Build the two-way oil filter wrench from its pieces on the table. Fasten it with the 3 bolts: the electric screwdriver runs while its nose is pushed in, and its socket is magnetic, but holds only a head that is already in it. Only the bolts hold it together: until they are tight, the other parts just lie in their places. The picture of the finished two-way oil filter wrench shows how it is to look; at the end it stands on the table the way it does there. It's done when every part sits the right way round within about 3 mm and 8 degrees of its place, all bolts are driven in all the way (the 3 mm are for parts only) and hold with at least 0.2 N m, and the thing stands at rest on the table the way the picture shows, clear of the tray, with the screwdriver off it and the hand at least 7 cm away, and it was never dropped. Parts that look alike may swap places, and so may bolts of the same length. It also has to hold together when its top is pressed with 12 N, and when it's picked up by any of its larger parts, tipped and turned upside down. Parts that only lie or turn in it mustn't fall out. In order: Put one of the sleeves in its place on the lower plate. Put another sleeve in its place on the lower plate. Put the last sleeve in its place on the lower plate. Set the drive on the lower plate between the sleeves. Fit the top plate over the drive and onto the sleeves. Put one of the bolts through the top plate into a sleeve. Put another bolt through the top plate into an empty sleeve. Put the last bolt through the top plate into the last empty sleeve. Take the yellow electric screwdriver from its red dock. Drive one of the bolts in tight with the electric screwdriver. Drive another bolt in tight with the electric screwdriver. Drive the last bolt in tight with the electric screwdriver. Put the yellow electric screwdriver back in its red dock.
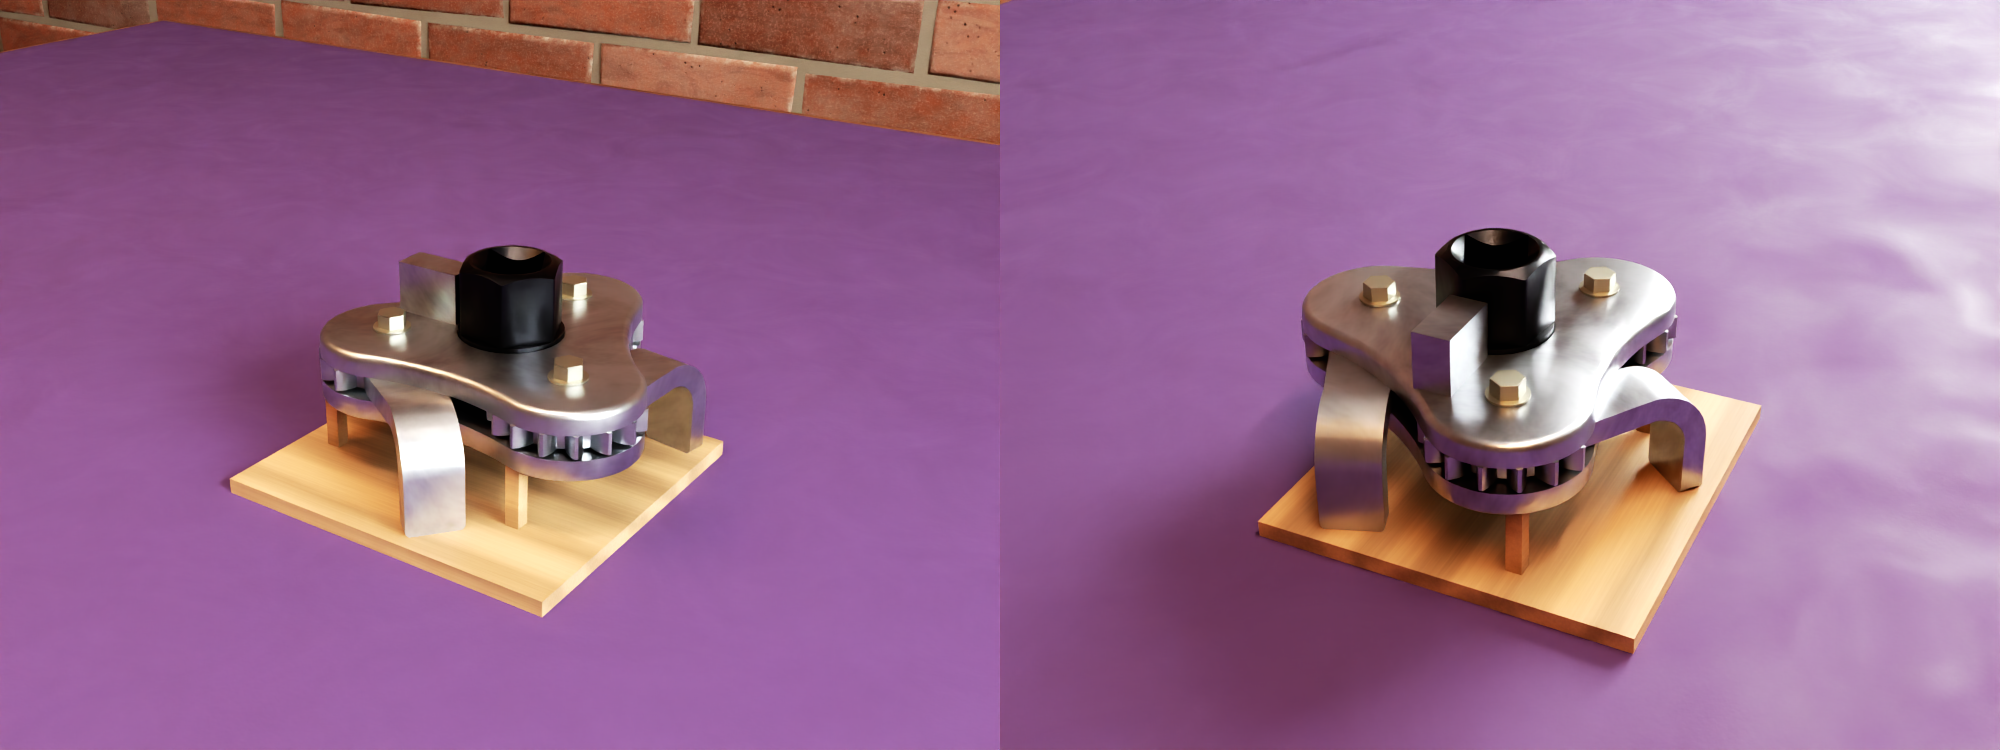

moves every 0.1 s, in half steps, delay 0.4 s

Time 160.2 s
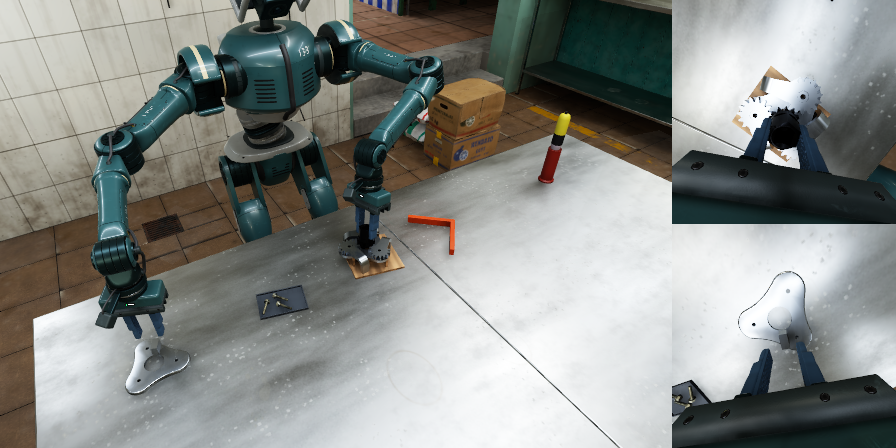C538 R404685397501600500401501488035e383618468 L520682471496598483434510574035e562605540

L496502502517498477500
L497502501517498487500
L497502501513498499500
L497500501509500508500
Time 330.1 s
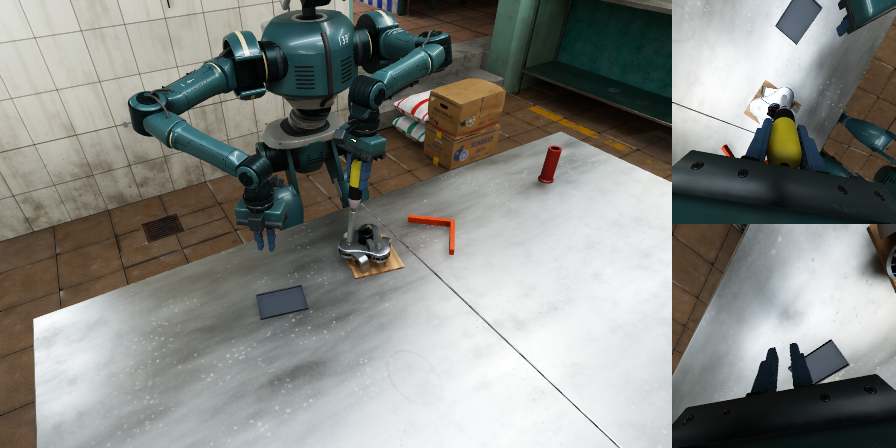C538 R458680457499600500598501482018e395606493 L513644471490599491437501577033e564589536

L492500493502500496500
L490502493503500495500
L492504493505500496500
L492506493505500496500
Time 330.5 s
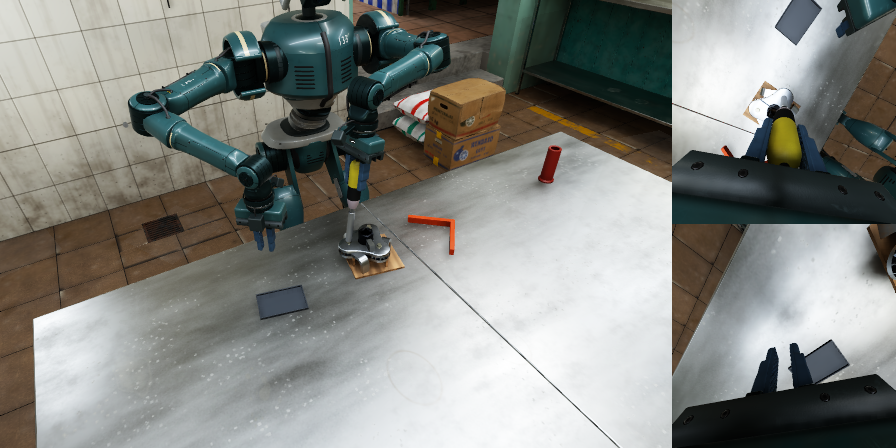C538 R458680457499600500598501482018e395606493 L513644470490599491437500577033e562589535

L492508493505500496500
L492508493505500496500
L494508494504502497500
L493506496502502496500
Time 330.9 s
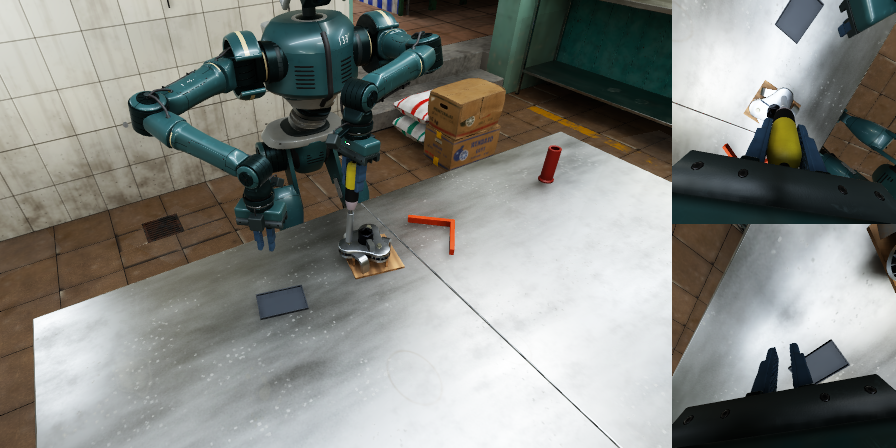C538 R458680457499600500598501482018e395606493 L511644469494600494437500577033e556589533

L493506496502500496500
L494506494504500497500
L497508496503500499500
L498510499
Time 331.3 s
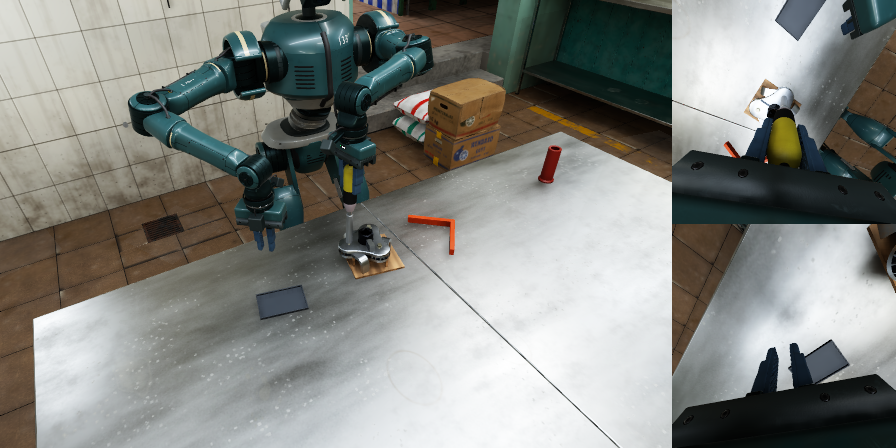C538 R458680457499600500598501482018e395606493 L510645468498600498437500578033e551590532

L500510500
L500510500
L500510500
L500510500
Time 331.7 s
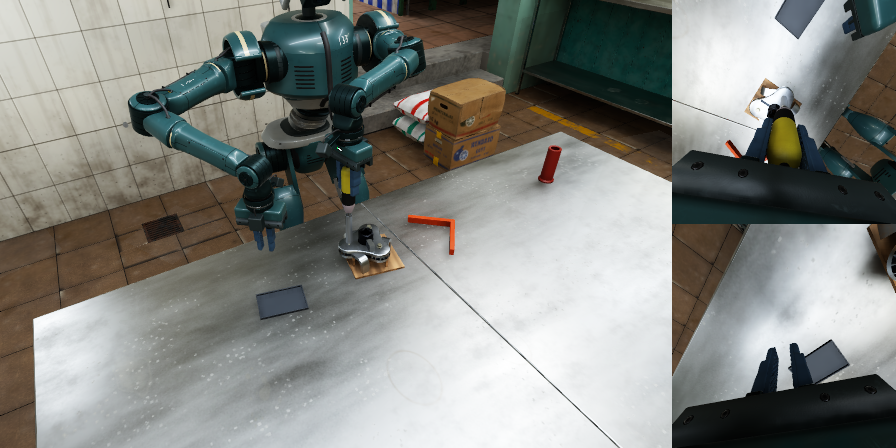C538 R458680457499600500598501482018e395606493 L509645467500600499437501578033e547591532

L500510500
hold
L500510500
hold
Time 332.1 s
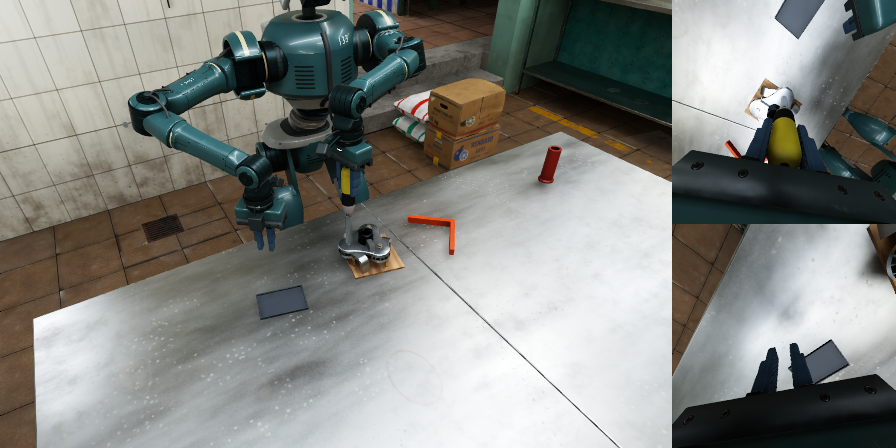C538 R458680457499600500598501482018e395606493 L509646467500600499437501578033e548591532

L500510500
L500510500
hold
L500510500
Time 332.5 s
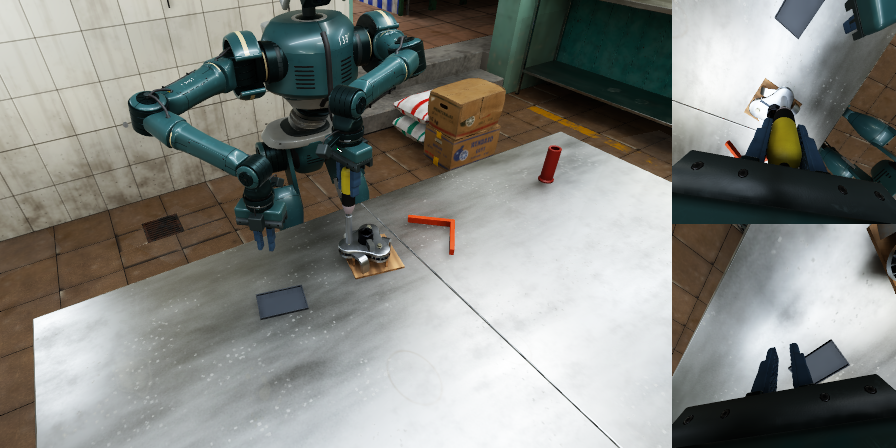C538 R458680457499600500598501482018e395606493 L509646467500600499437501578033e548591532

L500512500
hold
hold
hold
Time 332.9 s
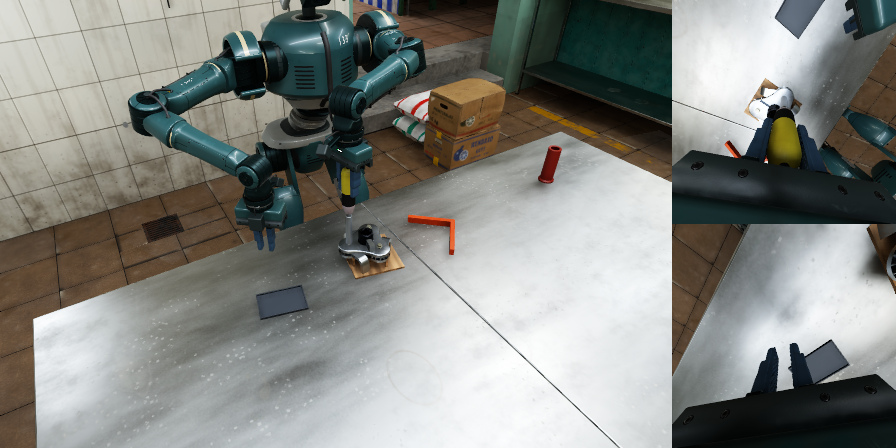C538 R458680457499600500598501482018e395606493 L509646467500600499437501578033e548591532

L500510500
hold
L500510500
L500512500
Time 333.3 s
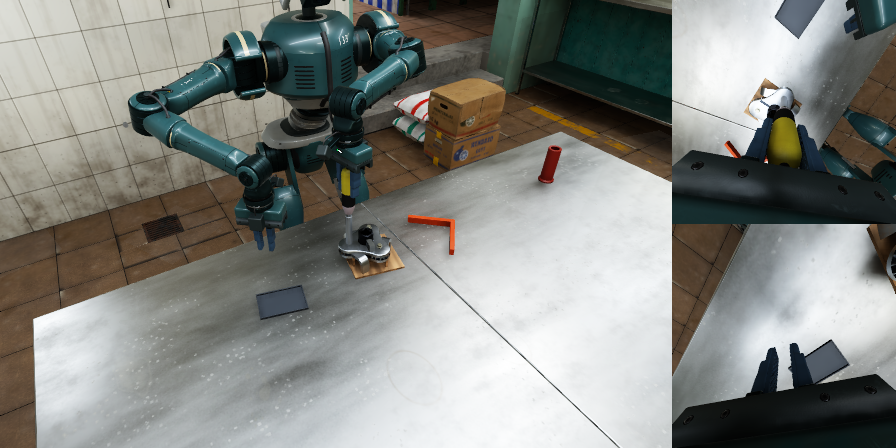C538 R458680457499600500598501482018e395606493 L509646467500600499437501578033e548591532

hold
hold
hold
L500512500
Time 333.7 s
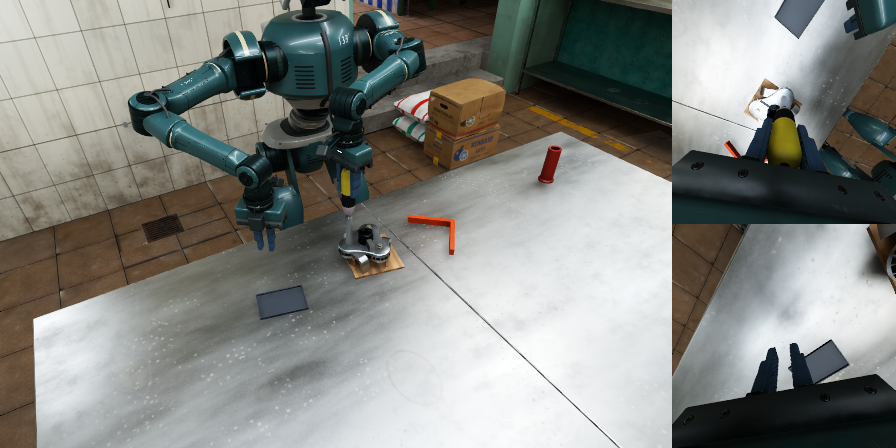C538 R458680457499600500598501482018e395606493 L509647467500600499437501578033e548591532

hold
hold
hold
hold
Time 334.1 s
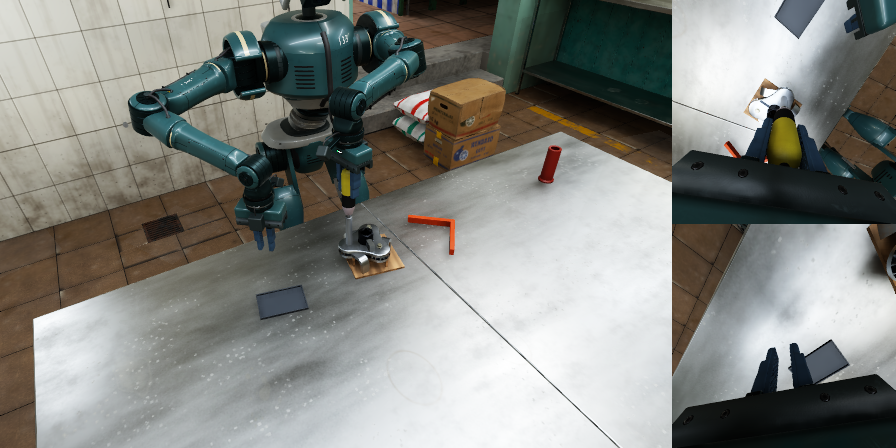C538 R458680457499600500598501482018e395606493 L509647467500600499437501578033e548591532

hold
L500510500
hold
hold
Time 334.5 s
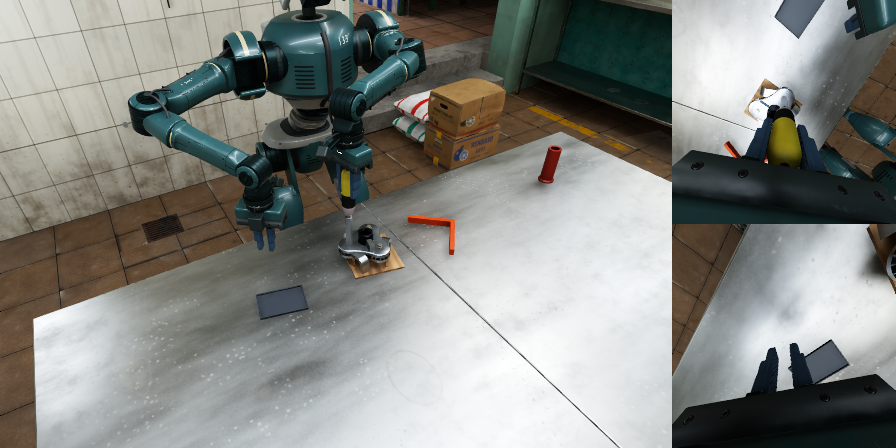C538 R458680457499600500598501482018e395606493 L509647467500600499437501578033e548591532

L500510500
hold
hold
hold
